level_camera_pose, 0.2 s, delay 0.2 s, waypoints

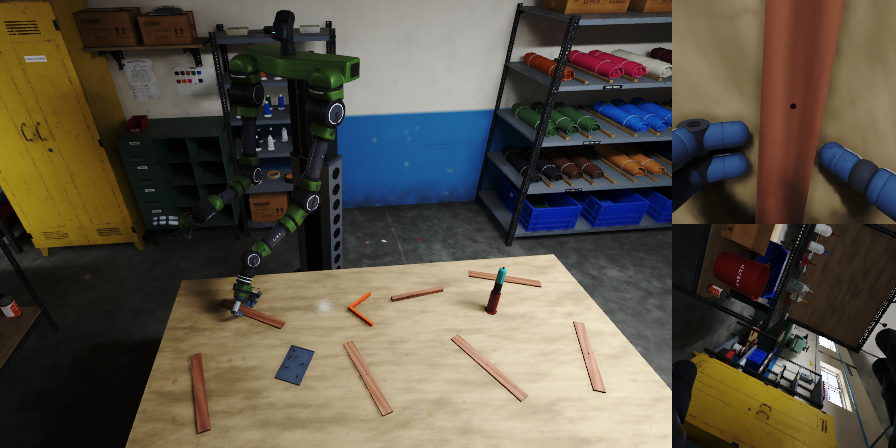R -780 1001 1427, -98 20 -8, -14 -86 -48, 126, tips 0 -75 146, 12 74 147, -12 74 147. L -399 1239 1149, -4 100 -9, -42 -9 -90, 45, tips 0 32 130, 12 -30 129, -12 -30 129. Base. Camera 2000, -1 57 82, 100 1 0
R305750607402520492486414452126t500500500i500500500m500500500 L400810537496600491458491410045t500500500i500500500m500500500 B500500500

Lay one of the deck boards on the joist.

R305751606403521492486414451126 L400811537496600491459490410036t500497500i500505502m500505502
